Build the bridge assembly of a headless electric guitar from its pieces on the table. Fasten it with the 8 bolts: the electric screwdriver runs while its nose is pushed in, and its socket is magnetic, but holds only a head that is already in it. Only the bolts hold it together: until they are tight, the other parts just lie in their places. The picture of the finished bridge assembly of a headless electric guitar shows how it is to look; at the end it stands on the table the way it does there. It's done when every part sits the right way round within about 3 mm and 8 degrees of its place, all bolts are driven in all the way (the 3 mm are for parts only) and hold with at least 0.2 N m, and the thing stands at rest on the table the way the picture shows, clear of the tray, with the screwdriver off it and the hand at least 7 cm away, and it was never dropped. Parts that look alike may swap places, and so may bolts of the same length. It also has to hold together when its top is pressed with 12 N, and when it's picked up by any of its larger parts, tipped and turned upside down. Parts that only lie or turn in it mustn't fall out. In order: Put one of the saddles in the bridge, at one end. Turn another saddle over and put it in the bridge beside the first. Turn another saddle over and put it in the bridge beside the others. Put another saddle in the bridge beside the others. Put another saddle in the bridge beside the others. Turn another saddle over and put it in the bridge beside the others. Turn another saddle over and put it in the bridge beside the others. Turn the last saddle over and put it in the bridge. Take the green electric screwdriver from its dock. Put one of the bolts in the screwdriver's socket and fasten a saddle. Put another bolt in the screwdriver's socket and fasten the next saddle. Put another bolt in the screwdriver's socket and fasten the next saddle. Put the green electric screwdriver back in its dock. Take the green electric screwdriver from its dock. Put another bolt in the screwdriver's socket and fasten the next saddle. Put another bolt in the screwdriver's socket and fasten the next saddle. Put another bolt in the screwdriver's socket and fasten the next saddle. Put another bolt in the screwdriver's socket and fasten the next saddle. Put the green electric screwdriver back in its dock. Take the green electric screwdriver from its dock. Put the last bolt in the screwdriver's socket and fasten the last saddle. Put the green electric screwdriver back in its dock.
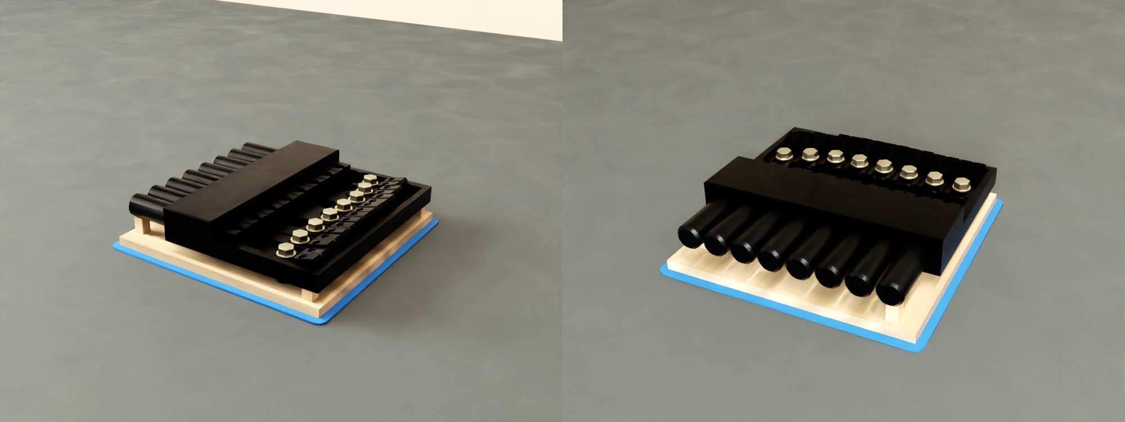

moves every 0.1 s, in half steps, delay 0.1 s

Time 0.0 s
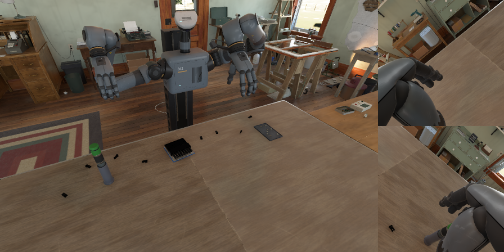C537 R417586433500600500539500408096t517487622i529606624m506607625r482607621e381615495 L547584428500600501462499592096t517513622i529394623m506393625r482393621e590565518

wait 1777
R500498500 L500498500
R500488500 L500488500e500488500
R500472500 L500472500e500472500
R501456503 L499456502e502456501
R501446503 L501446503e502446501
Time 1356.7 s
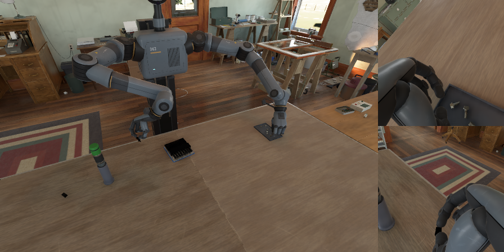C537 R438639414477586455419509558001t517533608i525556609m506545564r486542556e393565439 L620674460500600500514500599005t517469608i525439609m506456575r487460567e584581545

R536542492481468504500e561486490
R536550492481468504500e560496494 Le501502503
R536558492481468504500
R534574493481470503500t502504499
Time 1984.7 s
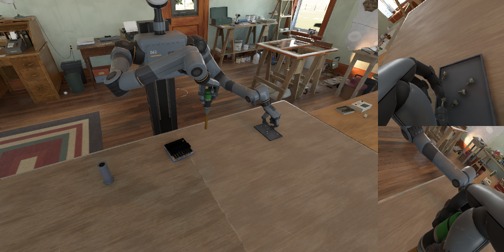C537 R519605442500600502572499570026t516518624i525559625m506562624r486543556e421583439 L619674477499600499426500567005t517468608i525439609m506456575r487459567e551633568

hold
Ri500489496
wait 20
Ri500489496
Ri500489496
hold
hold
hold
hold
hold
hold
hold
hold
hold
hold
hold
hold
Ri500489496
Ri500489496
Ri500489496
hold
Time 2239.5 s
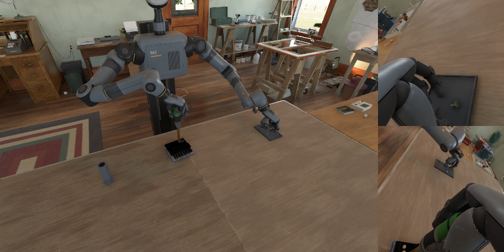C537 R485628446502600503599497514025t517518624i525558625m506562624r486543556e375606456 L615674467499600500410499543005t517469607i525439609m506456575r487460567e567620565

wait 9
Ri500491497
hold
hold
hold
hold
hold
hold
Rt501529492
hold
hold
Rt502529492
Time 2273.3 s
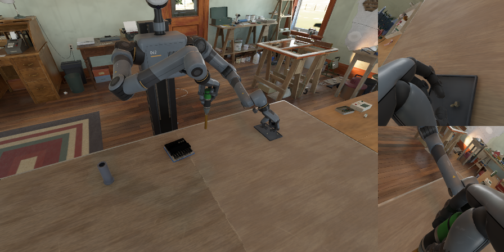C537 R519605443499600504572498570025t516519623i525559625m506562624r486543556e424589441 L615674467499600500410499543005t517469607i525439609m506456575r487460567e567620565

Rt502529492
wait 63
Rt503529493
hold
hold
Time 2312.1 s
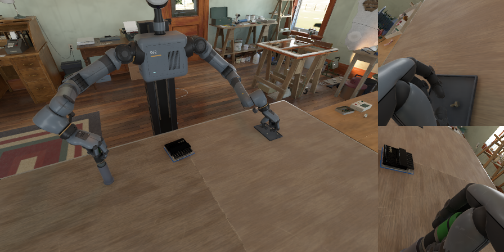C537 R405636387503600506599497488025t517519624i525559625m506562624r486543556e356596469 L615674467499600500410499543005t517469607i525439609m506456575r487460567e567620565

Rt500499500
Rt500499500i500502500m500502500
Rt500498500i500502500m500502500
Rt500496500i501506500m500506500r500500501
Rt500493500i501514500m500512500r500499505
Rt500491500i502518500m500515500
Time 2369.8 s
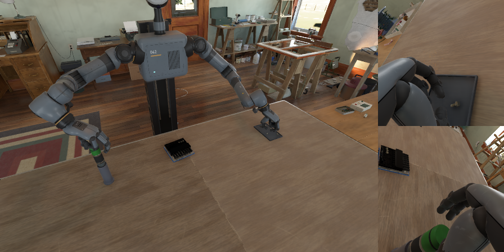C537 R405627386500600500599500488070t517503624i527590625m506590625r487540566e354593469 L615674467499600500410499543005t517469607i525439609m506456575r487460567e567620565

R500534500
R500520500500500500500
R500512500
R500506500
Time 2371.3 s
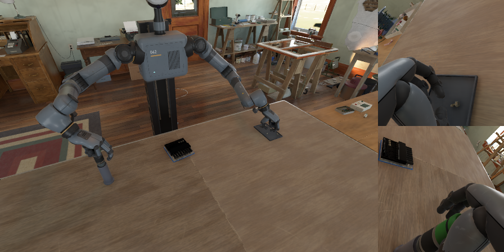C537 R405636386500600500599500488070t517503624i527590625m506589625r487540566e355596469 L615674467499600500410499543005t517469607i525439609m506456575r487460567e567620565

Rt500504500i500497500m500495500
Rt500504500m500495500
Rt500504500i500497500m500495500
Rt500504500m500495500
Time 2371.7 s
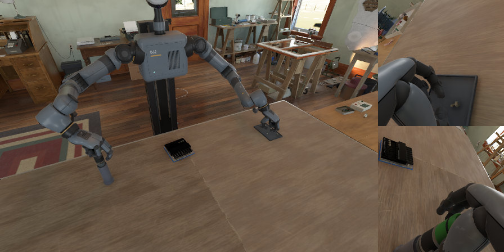C537 R405636386500600500599500488060t517508624i527587625m506583625r487540566e355596469 L615674467499600500410499543005t517469607i525439609m506456575r487460567e567620565

Rt500504500i500497500m500495500
Rt500504500i500497500m500495500
Rt500504500m500494500
Rt500504500i500497500m500494500
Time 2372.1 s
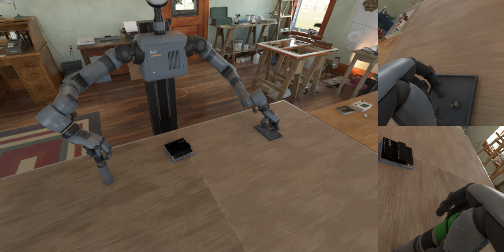C537 R405636386500600500599500488050t517513624i527583625m506576625r487540566e355596469 L615674467499600500410499543005t517469607i525439609m506456575r487460567e567620565

Rt500504500i500496500m500494500
Rt500499500m500494500
Ri500495500m500494500
Ri500495500m500494500
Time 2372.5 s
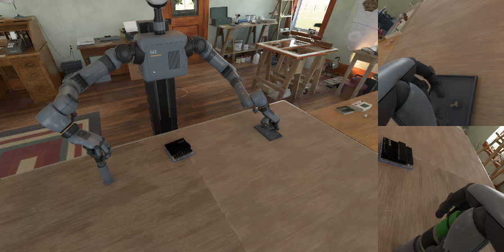C537 R405636386500600500599500488043t517515624i527580625m506569625r487540566e355596469 L615674467499600500410499543005t517469607i525439609m506456575r487460567e567620565

Ri499494500m500494500
Ri499494500m500494500
Ri499493500m500494500
Ri499493500m500494500
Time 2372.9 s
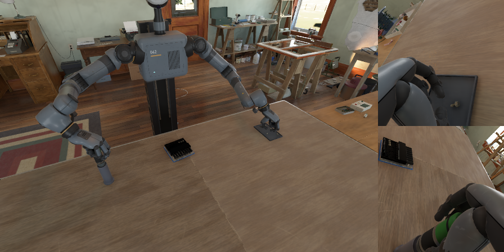C537 R405636386500600500599500488037t517513624i526572625m506562625r487540566e355596469 L615674467499600500410499543005t517469607i525439609m506456575r487460567e567620565

Ri499493499m500500499
Ri499493499
Ri499493500
hold
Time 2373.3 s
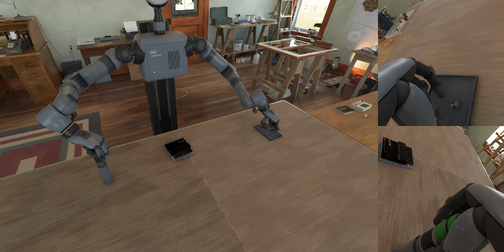C537 R405636386500600500599500488033t517513624i525564624m506561625r487540566e355596469 L615674467499600500410499543005t517469607i525439609m506456575r487460567e567620565

Ri500495500
Ri499493500
Rt500509499i500496499m500498499
Rt501521497i499493497m500493497r500501498
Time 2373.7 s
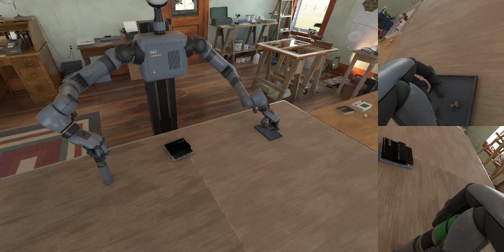C537 R405636386500600500599500488031t517512624i525559626m506561624r487540566e355596469 L615674467499600500410499543005t517469607i525439609m506456575r487460567e567620565

Rt502530493i499488494m500489495r500500497
Rt502531493i499485494m500488495
Rt502530493i499483494m500486495r500500497
Rm500486494r500500497
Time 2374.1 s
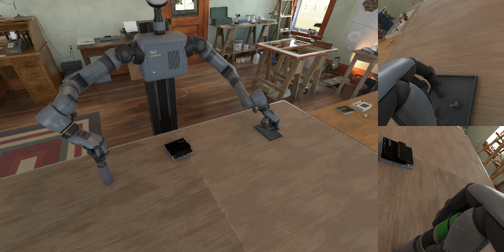C537 R405636386500600500599500488027t517517623i525559625m506561624r487540564e355596469 L615674467499600500410499543005t517469607i525439609m506456575r487460567e567620565

hold
Rr500500497
hold
Rt503531492r500501497
hold
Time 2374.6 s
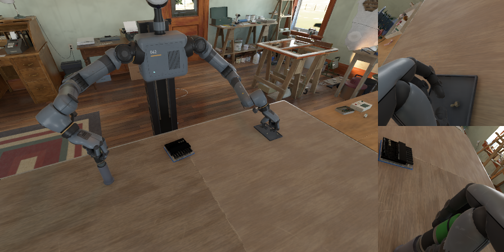C537 R405636386500600500599500488027t516516624i525559625m506560624r487540560e355596469 L615674467499600500410499543005t517469607i525439609m506456575r487460567e567620565

Rr500501498
Rr500501499
Rr500501499
Rr500501499
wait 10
Rt504531493
hold
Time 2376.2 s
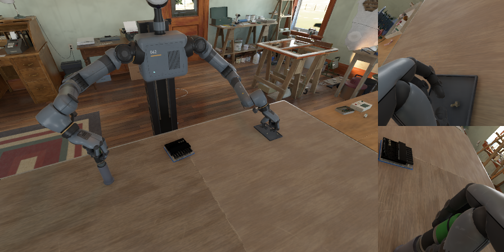C537 R405636386500600500599500488026t517516624i525559625m506560624r486543556e355596469 L615674467499600500410499543005t517469607i525439609m506456575r487460567e567620565

hold
Rt503531492
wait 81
Rm500486493
hold
hold
hold
hold
hold
hold
hold
hold
hold
hold
hold
hold
hold
hold
hold
hold
Rt502530492
hold
hold
hold
hold
hold
hold
hold
hold
hold
hold
hold
hold
hold
hold
hold
hold
hold
hold
hold
hold
hold
hold
hold
hold
Rt503530492
hold
hold
hold
hold
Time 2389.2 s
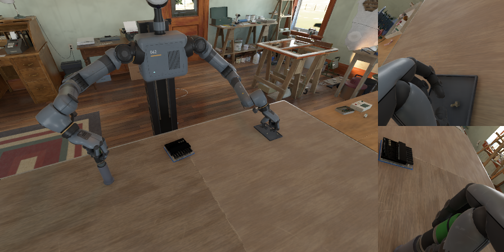C537 R405636386500600500599500488026t517516624i525559625m506560624r486543556e355596469 L615674467499600500410499543005t517469607i525439609m506456575r487460567e567620565

hold
hold
hold
hold
hold
Ri499484493
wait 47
Ri499485494
hold
hold
hold
hold
hold
hold
hold
hold
hold
Rm500486493
hold
Rt504531493
hold
hold
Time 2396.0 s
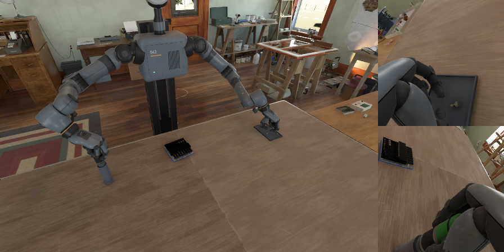C537 R405636386500600500599500488026t517516624i525559625m506560624r486543556e355596469 L615674467499600500410499543005t517469607i525439609m506456575r487460567e567620565

hold
Rt503531492
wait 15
Rt502531492
hold
hold
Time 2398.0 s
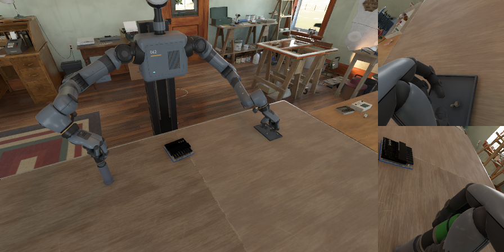C537 R405636386500600500599500488026t517516624i525559625m506560624r486543556e355596469 L615674467499600500410499543005t517469607i525439609m506456575r487460567e567620565

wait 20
R500496500
R500488500
R500474500
R499456502
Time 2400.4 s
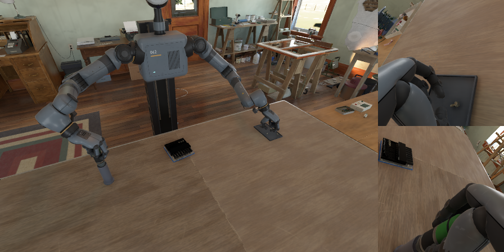C537 R405635386500600500599500488026t517516624i525559625m506560624r486543556e355596469 L615674467499600500410499543005t517469607i525439609m506456575r487460567e567620565

R498434504
R499410502
R502398501
R503396499e500458485
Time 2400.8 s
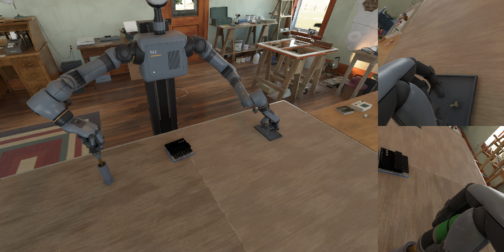C537 R405620386500600500599500488026t517516624i525559625m506560624r486543556e354591468 L615674467499600500410499543005t517469607i525439609m506456575r487460567e567620565

R502408501
R500424500t503531492
R508446506500498500500
R528472515500492500500
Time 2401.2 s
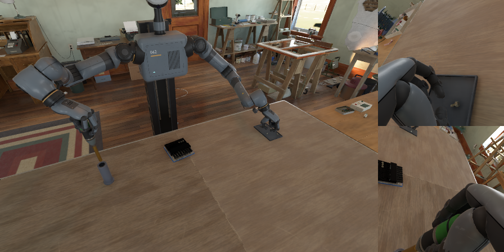C537 R405602386500600500599500488026t517516624i525558625m506560624r486543556e355584465 L615674467499600500410499543005t517469607i525439609m506456575r487460567e567620565

R555488529500488500500
R580494542500482500500
R594494548500480500500
R599494548500478500500e520508480
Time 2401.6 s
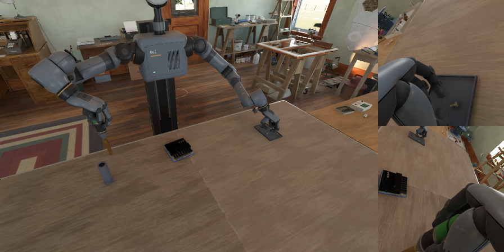C537 R418600393500600500600500499026t517516624i525558625m506560624r486543556e356584464 L615674467499600500410499543005t517469607i525439609m506456575r487460567e567620565

R599494548500478500500
R595494547501478498500
R593494546501478498500
R594496544500480500500
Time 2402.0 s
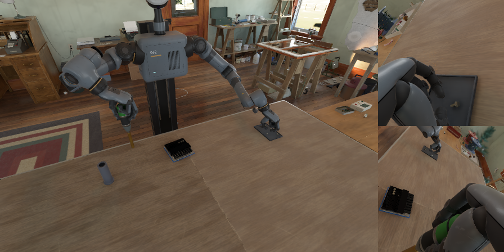C537 R439599403500600500599500515026t517516624i525558625m506560624r486543556e362586458 L615674467499600500410499543005t517469607i525439609m506456575r487460567e567620565

R597498547500480500500
R598498550501478498500
R597498552501478498500
R596496551500478500500
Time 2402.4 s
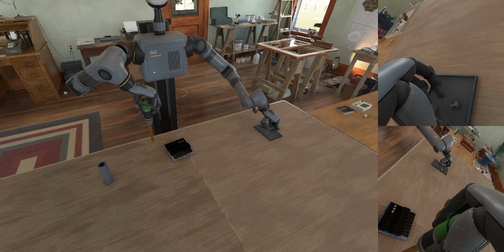C537 R460599413500600501595500531026t517516624i525558625m506560624r486543556e372589451 L615674467499600500410499543005t517469607i525439609m506456575r487460567e567620565

R596496551498478499500
R599498548499478497500
R600498546501480498500
R597500547500480500500
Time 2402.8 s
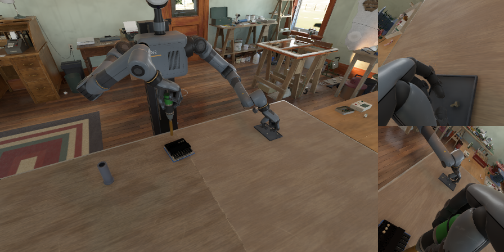C537 R481599424500600500589500546026t517516624i525558625m506560624r486543556e387591444 L615674467499600500410499543005t517469607i525439609m506456575r487460567e567620565

R597502547498478499500
R595504547499478497500
R595506547501480498500e583490491
R595512547500480500500
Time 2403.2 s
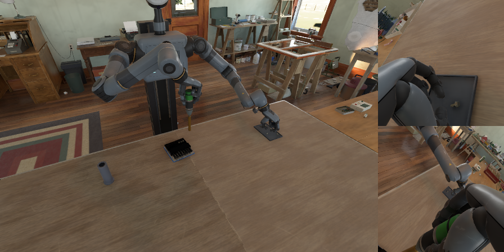C537 R502600434500600500581500559026t517516624i525558625m506560624r486543556e405590440 L615674467499600500410499543005t517469607i525439609m506456575r487460567e567620565

R586516543498480499500
R569520533499484497500
R544516519499492497500
R516508507
